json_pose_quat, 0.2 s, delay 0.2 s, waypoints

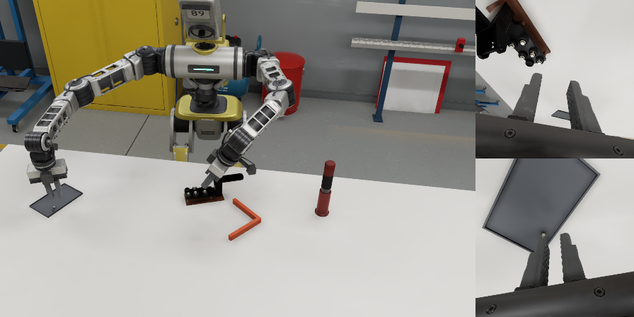R 550 -455 61, -1 5 -100, -27 96 5, 15. L 560 50 148, -19 -46 -87, 93 -37 0, 32. Base. Camera 1684 150 1055, -81 -1 -59, -3 100 2
{"right": {"position": [0.550, -0.455, 0.061], "rotation": [0.000, 0.135, -0.990, -0.026], "gripper": 0.015}, "left": {"position": [0.560, 0.050, 0.148], "rotation": [0.145, 0.801, 0.540, -0.214], "gripper": 0.032}, "base": [0.000, 0.000, 0.000]}

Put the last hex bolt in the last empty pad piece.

{"right": {"position": [0.552, -0.469, 0.051], "rotation": [0.002, 0.054, -0.999, -0.003], "gripper": 0.016}, "left": {"position": [0.559, 0.050, 0.147], "rotation": [0.144, 0.804, 0.535, -0.214]}}
